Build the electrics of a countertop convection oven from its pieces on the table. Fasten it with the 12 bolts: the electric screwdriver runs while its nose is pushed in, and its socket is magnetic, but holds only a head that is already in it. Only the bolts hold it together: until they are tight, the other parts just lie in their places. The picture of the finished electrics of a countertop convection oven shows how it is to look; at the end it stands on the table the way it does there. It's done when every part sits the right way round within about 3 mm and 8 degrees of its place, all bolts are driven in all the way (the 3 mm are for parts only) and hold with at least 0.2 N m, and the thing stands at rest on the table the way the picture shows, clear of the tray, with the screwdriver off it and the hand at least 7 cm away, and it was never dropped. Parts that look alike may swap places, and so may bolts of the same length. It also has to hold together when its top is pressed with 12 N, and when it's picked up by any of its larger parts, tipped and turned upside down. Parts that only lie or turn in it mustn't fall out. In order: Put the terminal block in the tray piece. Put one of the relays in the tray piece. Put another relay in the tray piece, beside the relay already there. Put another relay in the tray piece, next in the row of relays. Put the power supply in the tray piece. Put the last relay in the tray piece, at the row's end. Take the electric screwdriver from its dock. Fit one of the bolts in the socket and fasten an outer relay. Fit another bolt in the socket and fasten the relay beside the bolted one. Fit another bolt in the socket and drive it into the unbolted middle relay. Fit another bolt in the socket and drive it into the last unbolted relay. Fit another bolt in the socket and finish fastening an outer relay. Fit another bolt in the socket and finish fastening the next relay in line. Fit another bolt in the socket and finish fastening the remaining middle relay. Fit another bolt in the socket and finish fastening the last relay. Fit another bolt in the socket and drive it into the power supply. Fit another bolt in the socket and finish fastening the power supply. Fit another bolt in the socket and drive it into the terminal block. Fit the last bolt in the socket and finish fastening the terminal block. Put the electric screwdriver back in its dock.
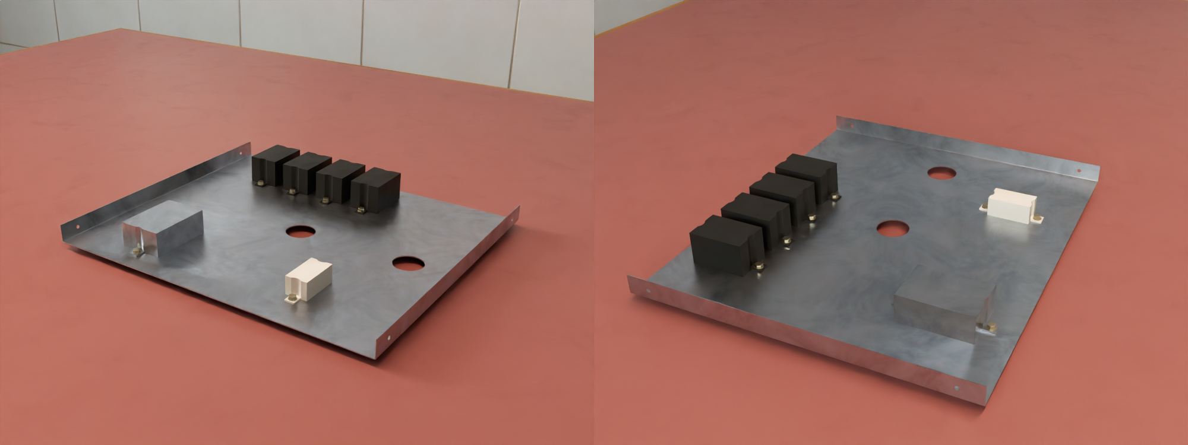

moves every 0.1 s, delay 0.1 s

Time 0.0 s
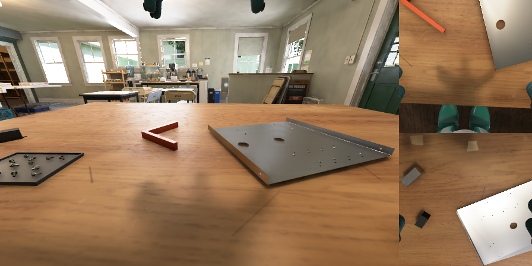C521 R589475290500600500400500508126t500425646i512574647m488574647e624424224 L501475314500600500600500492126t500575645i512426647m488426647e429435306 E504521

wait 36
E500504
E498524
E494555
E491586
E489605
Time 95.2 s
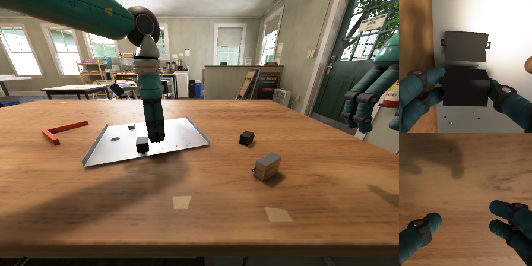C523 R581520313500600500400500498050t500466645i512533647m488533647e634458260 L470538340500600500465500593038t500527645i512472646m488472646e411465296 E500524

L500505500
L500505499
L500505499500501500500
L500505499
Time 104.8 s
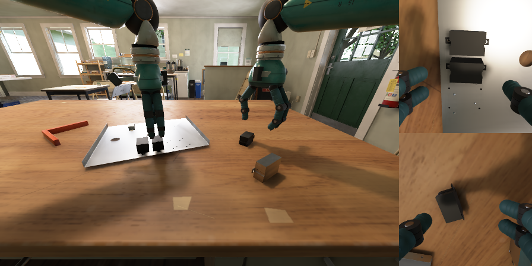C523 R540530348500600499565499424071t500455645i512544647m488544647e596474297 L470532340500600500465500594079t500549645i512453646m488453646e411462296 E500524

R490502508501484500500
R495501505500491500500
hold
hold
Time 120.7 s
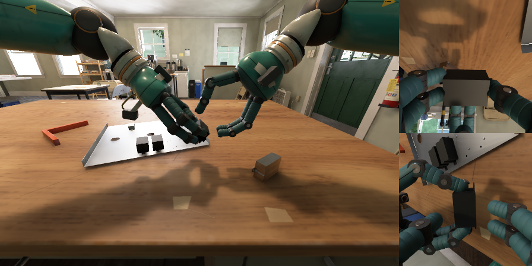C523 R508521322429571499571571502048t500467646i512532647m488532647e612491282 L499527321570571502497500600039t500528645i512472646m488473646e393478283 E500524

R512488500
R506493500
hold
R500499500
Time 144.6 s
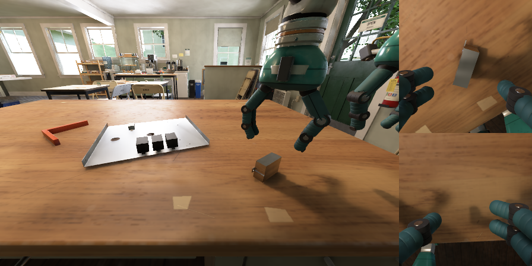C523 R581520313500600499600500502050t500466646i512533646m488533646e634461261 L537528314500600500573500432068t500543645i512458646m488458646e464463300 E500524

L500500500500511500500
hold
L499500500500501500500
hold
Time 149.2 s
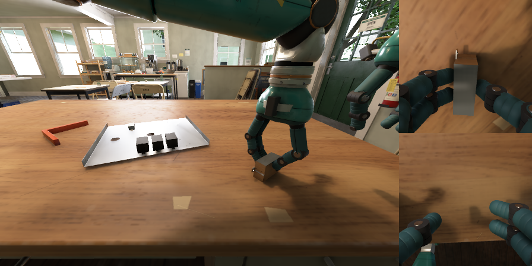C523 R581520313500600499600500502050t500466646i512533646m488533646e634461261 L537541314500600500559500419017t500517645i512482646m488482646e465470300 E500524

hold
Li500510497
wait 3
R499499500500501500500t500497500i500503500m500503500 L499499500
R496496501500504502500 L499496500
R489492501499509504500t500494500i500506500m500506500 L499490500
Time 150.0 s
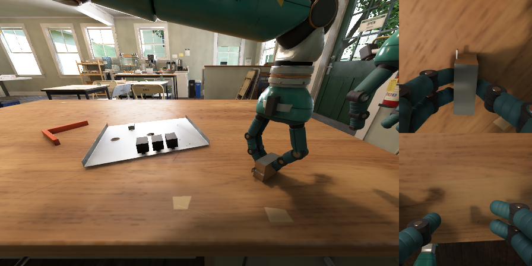C523 R580520313500600499600500501053t500464646i512534646m488534646e634461261 L537541314500600500559500419017t500517645i512483646m488483646e465470300 E500524

R481485502498515507500t500491500i500509500m500509500 L499481500499499499500
R474478503497520510500t500494500i500506500m500506500 L496474500499497497500
R468471503496526513500t500489500i500512500m500512500 L491469502499493494500
R463469504495529514500t500495500i500505500m500505500 L483467504498488491500
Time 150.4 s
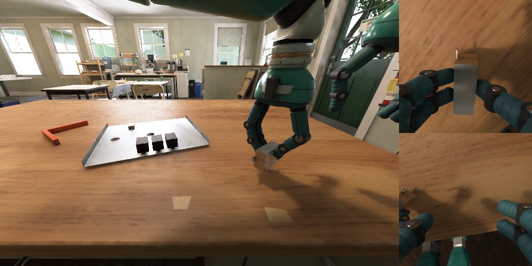C523 R571512314487599497596512475068t500456646i512542647m488542647e632461263 L535533314503600499562498421017t500517645i512483646m488483646e462467300 E500524

R462468506494529514500t500489500i500512500m500512500 L476465505496483487500
R462468507492528514500t500495500i500505500m500505500 L469465506495480483500e438491504
R463468507490528515500t500489500i500511500m500511500 L465465507494479482500
R464469508489527515500 L463466506493478482500
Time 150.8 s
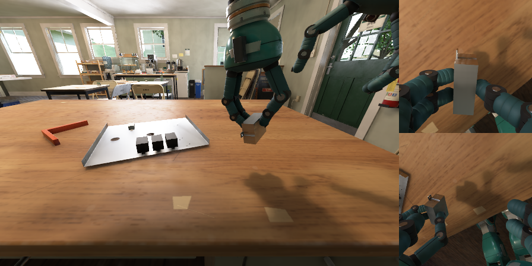C523 R554498316465594497572525436089t500447646i512552647m488552647e629461269 L525518316524597498578479440017t500517645i512483646m488483646e441462303 E500524

R464470509487526514500 L462465506491478481500
R463471508486525514500e488496515 L462466507490479481500
R462472508485525514500 L464467507488480482500
R463473507484524514500 L467467506488482483500i500511496
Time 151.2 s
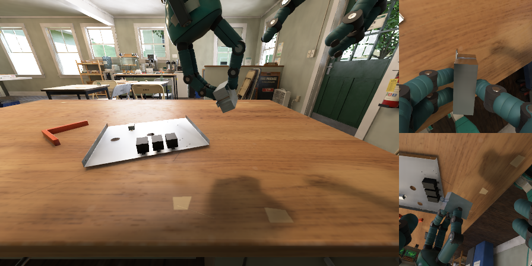C523 R537484320446584497536521409102t500440646i512559647m488559647e624461275 L509503319551586499582450472017t500517645i512483646m488482646e412462296 E500524

R465478505484520513500 L472473504489485485500m500511496
R467483503487517511500 L479477504491487487500
R470495502491512508500 L486485502494491491500
R473506501495507505500 L492491501497495495500
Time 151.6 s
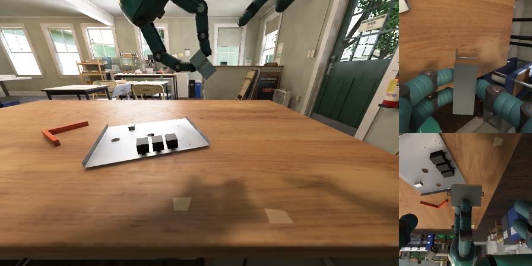C523 R522476321432573498506503400102t500439646i512559647m488559647e619461281 L498492321569573501573431498017t500516645i512482646m488482646e395464286 E500524

R478513501498503502500
R484515500
R490511500 L500499500
R494506500
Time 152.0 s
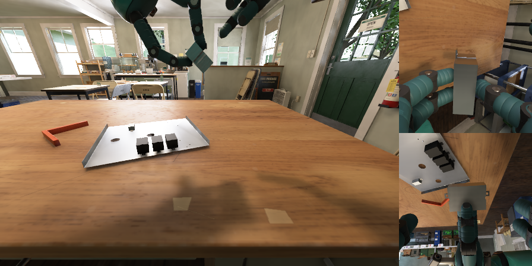C523 R513481322430571498502500400103t500439646i512559647m488559647e615464285 L497491321571571501571429501017t500516645i512482646m488482646e392464284 E500524

hold
hold
R500500500
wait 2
B500502500
B500505500
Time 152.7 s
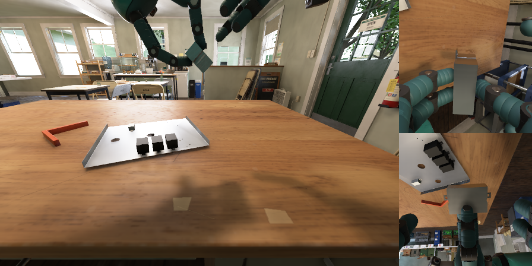C523 R512482322429571498502500400103t500439646i512559647m488559647e614464286 L497491321570571501571430501017t500516645i512482646m488482646e392464284 E500524

B500511500
B500517500
B500522500
B500526501
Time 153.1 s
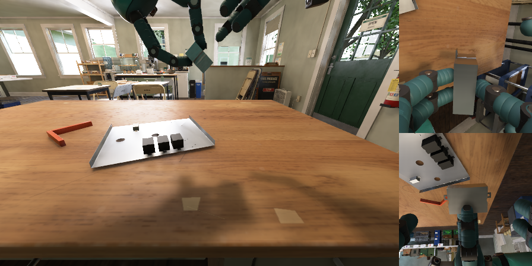C524 R508484321429571499501500400103t500439646i512559647m488559647e610466283 L493493320570571500571430500017t500516645i512482646m488482646e388466285 E500524

B500529501
B500532500
B500534500
B500536501
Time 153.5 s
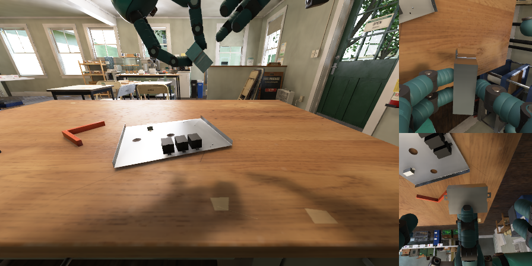C525 R511485320429571500500500400103t500439646i512559647m488559647e614467281 L496493319570571500571430500017t500516645i512482646m488482646e392467284 E500524

B500536501
B500536500
B500534500
B500532500
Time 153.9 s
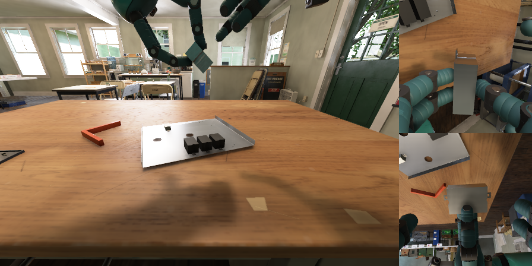C524 R509484320429571500500500400103t500439646i512559647m488559647e612466282 L494492320570571500571430500017t500516645i512482646m488482646e390465285 E500524

B500529501
B500526501
B500521500
B500516500
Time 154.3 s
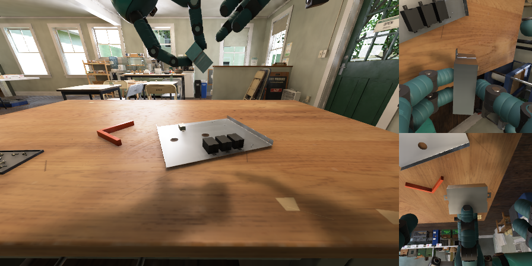C524 R509483320430571500501500400103t500439646i512559647m488559647e612465282 L495491319571571500571429500017t500516645i512482646m488482646e390464284 E500524

B500511500
Lt500488496 B500506500
B501503500
B503505500
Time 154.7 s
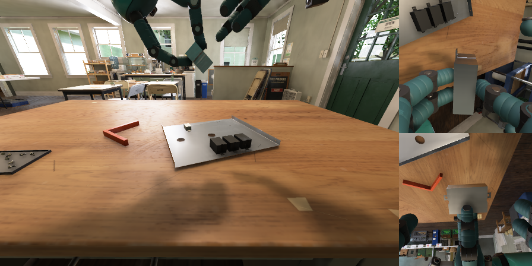C524 R511481321430571500500500400103t500439646i512559647m488559647e612463282 L496489320571571500571429499017t500517645i512483646m488482646e390462286 E500524

Lt500488495 B507510500
B511516500
L497500501499500499500 B514521500
B517526499
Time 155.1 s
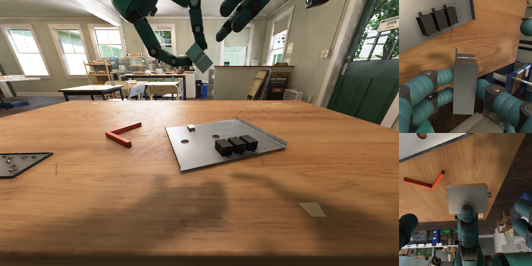C523 R511482319429571500500500400103t500439646i512559647m488559647e613464280 L496491318570571500571430500017t500517645i512483646m488482646e391464283 E500524

B519530499
B521532499
B523534500
B524535500
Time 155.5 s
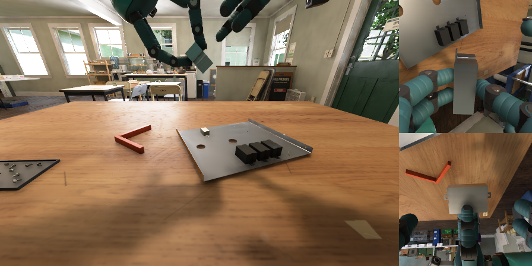C523 R509482324429571499501500400103t500439646i512559647m488559647e612464285 L494491323571571500571429501017t500517645i512483646m488482646e390464286 E500524

B524536499
B524536499
B523536499
B522534500
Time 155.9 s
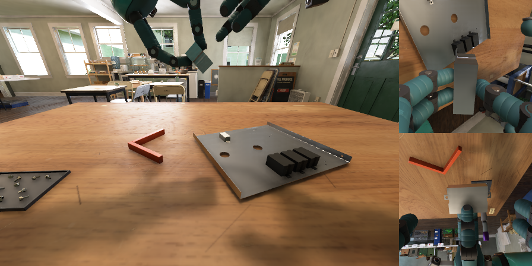C524 R510483322430571501499500400103t500439646i512559647m488559647e613465282 L495492322571571499571429499017t500517645i512483646m488482646e391465287 E500524

B521531500
B519528499
B516524499
B513520500
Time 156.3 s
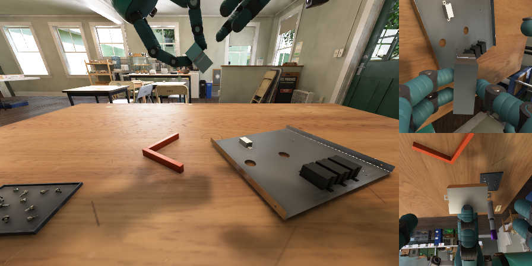C524 R511484321430571500500500400103t500439646i512559647m488559647e613466282 L496493320571571499571429500017t500517645i512483646m488482646e392466284 E500524

B510515500
B507510500
B503505500
hold
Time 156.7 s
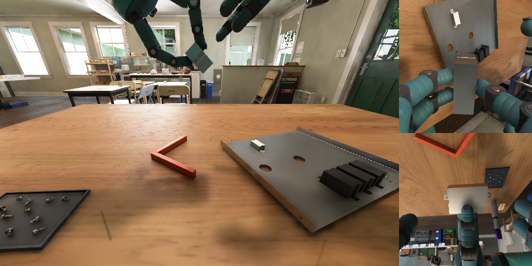C524 R510486319430571500501500400103t500439646i512559647m488559647e612468281 L495495318571570500570429500017t500517645i512483646m488482646e390468283 E500524

L501498499
hold
hold
hold
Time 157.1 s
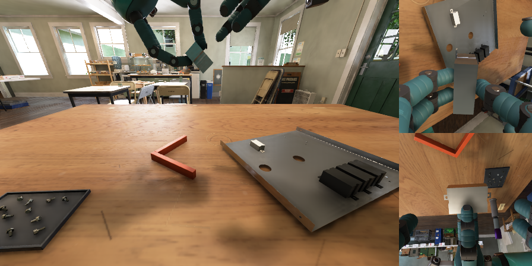C524 R511486319429571500501500400103t500439646i512559647m488559647e612468281 L496495318571571500571429500017t500517645i512483646m488482646e390468283 E500524

hold
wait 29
R499501500t500501500i500499500m500499500
R497503499
R494506498t500505500i500496500m500496500
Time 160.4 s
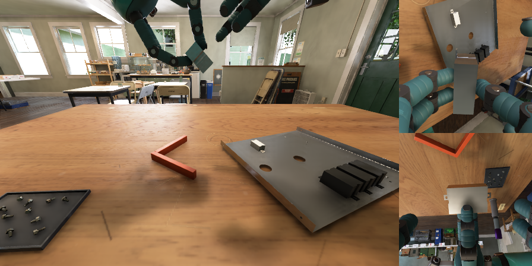C524 R510486319429571500501500400102t500440646i512559647m488559647e612468281 L496495318571571500571429500017t500517645i512483646m488482646e390468283 E500524

R490510498500500501500t500501500i500500499m500500499
R486514498t500504500i500498500m500498500
R485516498501500501500t500508501i500494501m500495501
R486514499t500509501i500493501m500493501
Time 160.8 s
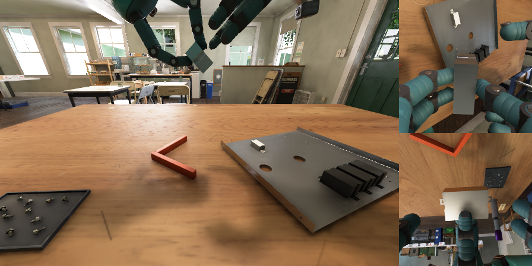C524 R506490318429570499501500400097t500443646i512557646m488557646e610471282 L496495318571571500571429500017t500517645i512483646m488482646e390468283 E500524

R489512500t500510500i500492501m500492501
R492509500t500505500i500496500m500495500
R495506500t500506500i500494500m500494500
Rt500506500i500494500m500494500
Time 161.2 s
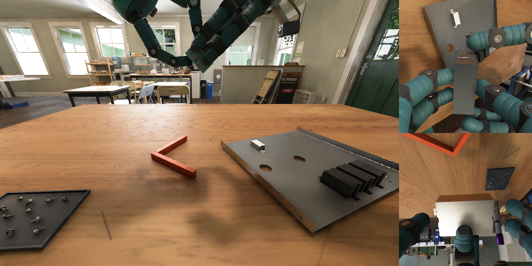C524 R501496318429570500501501400079t500453646i512549647m488549647e607473284 L496495318571571500571429500017t500517645i512483646m488482646e390468283 E500524

Rt500507499i500493500m500493500
R500500500i500495499m500495499
Rt500508499i500491499m500491499
Rt500510499i500490499m500490499
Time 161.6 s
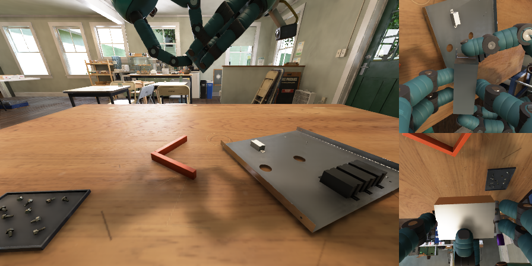C524 R501496318428570500500501400065t500460646i512542647m488542647e607474284 L496495318571571500571429500017t500517645i512483646m488482646e390468283 E500524

Rt500511498i500489499m500489499
Rt500511498i500490499m500490499
Rt500511498i500490499m500490499
hold
hold
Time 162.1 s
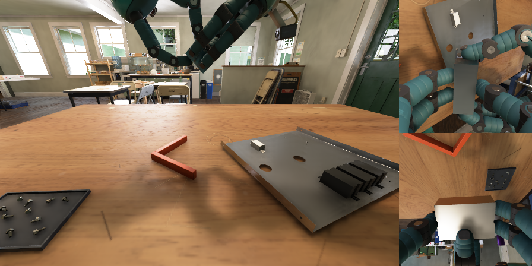C524 R501496318428570500500501400052t500465645i512535647m488535647e607474284 L496495318571571500571429500017t500517645i512482646m488482646e390468283 E500524

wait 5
L500500500t500491496i500508497m500508497
Lt500497499i500503499m500503499
Lt500501500i500499500m500499500
Lt500502500i500498500m500498500
Lt500503500i500497500m500497500
Lt500504500i500496500m500496500
Lt500510500i500491500m500491500
